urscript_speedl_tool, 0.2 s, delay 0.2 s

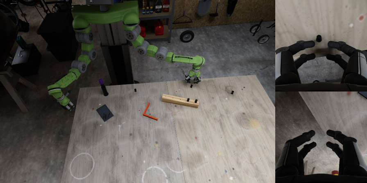R -641 1149 692, -1 100 0, 89 1 -46, 28, tips 18 -22 147, 18 22 147, -18 22 147, -18 -22 147. L 418 1223 970, -3 100 -5, -99 -3 16, 28, tips 18 22 131, 18 -22 130, -18 -22 131, -18 22 131. Base. Camera 1286, -5 81 58, 100 7 0

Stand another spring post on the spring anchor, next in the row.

speedl(in_tool([0.000, 0.000, 0.000, 0.00, 0.00, 0.00]), a=5) # right
rq_move(198) # right
set_thumb([0.000, 0.000, 0.000]) # right
set_index([0.000, 0.000, 0.000]) # right
set_middle([0.000, 0.000, 0.000]) # right
set_ring([0.000, 0.000, 0.000]) # right
speedl(in_tool([-0.005, -0.002, 0.008, -0.01, -0.03, -0.02]), a=5) # left
rq_move(198) # left
set_thumb([0.000, 0.000, 0.000]) # left
set_index([0.000, 0.000, 0.000]) # left
set_middle([0.000, 0.000, 0.000]) # left
set_ring([0.000, 0.000, 0.000]) # left
set_base([0.000, 0.000, 0.00])
